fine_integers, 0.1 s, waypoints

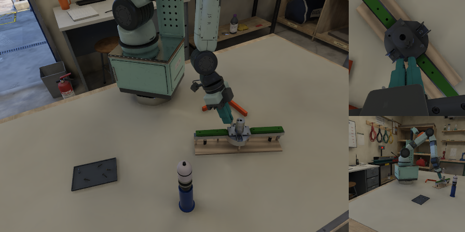R 202 372 106, 8 41 -91, 98 -20 0, 6. Camera 799 422 670, -68 -28 -68, -32 94 -7
20192,37158,10566,-21932,-17809,-4842,609

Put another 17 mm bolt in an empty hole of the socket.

20189,37160,9766,-21809,-17847,-4839,0
